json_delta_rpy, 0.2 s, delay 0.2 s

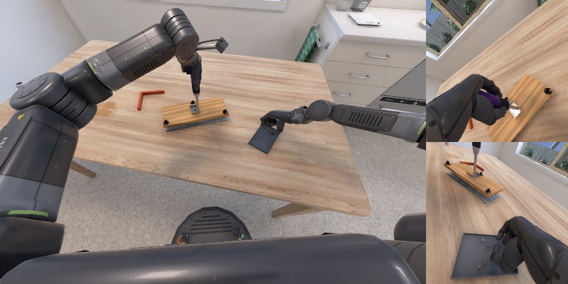R 482 -270 34, -13 28 -95, 87 49 2, 2, tips 17 35 106, 18 59 107, 6 43 74, -10 40 66, -22 39 60. L 602 28 207, -4 3 -100, -99 9 4, 22, tips 18 -26 124, 23 -62 124, 6 -64 125, -10 -43 56, -22 -42 51. Base. Head -3 53. Camera 108 -6 558, 53 -3 -85, -6 -100 0

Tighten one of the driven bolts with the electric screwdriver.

{"right": {"grip": 0.01}, "left": {"position": {"x": -0.4, "y": 0.0, "z": -2.4}, "grip": 0.07, "thumb": {"thumb_x": 1.9, "thumb_y": -6.9, "thumb_z": -3.8}, "index": {"index_x": -0.3, "index_y": 1.7, "index_z": -0.9}, "middle": {"middle_x": -0.3, "middle_y": 2.6, "middle_z": -1.8}}}
